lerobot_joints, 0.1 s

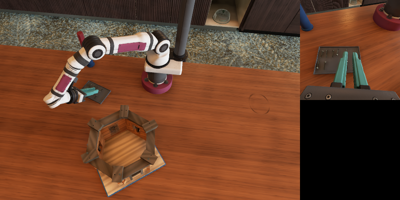R joints 52 64 71 -56 114 -55, 143 -306 64, -68 38 -63, 47 88 2, 12. Camera 707 46 936, -53 -6 -85, -12 99 0
{"j1.pos": 52.2, "j2.pos": 64.1, "j3.pos": 70.9, "j4.pos": -55.6, "j5.pos": 114.2, "j6.pos": -55.3, "grip.pos": 15}

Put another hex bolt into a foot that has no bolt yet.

{"j1.pos": 52.9, "j2.pos": 69.1, "j3.pos": 67.9, "j4.pos": -59.2, "j5.pos": 116.7, "j6.pos": -55.7, "grip.pos": 15}
